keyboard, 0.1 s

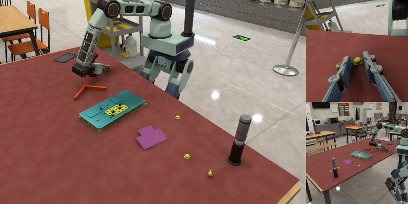R -316 652 1373, 26 37 89, 96 0 -29, 29. Base. Camera 671, 0 56 83, 100 1 0

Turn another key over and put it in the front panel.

> x16
